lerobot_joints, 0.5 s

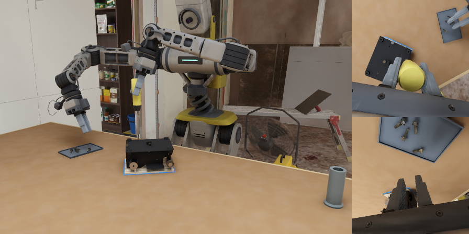R joints 97 59 -113 88 -60 64 85, 468 -265 98, -2 43 -90, -92 -36 -15, 20. L joints 94 14 -76 99 82 -90 44, 434 -50 259, 26 -23 -94, -65 -76 0, 34. Torso joints 362. Base. Camera 1280 602 418, -84 -48 -23, -50 87 0
{"right_j1.pos": 96.9, "right_j2.pos": 58.5, "right_j3.pos": -113.1, "right_j4.pos": 88.0, "right_j5.pos": -59.7, "right_j6.pos": 64.0, "right_j7.pos": 84.9, "right_grip.pos": 18, "left_j1.pos": 94.5, "left_j2.pos": 13.7, "left_j3.pos": -76.2, "left_j4.pos": 98.8, "left_j5.pos": 82.3, "left_j6.pos": -89.5, "left_j7.pos": 44.3, "left_grip.pos": 31, "t1.pos": 361.7, "forward.pos": 0.0, "left.pos": 0.0, "turn_left.pos": 0.0}

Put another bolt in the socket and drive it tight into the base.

{"right_j1.pos": 103.4, "right_j2.pos": 50.3, "right_j3.pos": -123.5, "right_j4.pos": 83.6, "right_j5.pos": -69.3, "right_j6.pos": 64.2, "right_j7.pos": 138.6, "right_grip.pos": 18, "left_j1.pos": 94.8, "left_j2.pos": 13.8, "left_j3.pos": -75.7, "left_j4.pos": 98.8, "left_j5.pos": 82.7, "left_j6.pos": -89.7, "left_j7.pos": 44.3, "left_grip.pos": 22, "t1.pos": 358.1, "forward.pos": -0.1, "left.pos": 0.0, "turn_left.pos": 0.0}
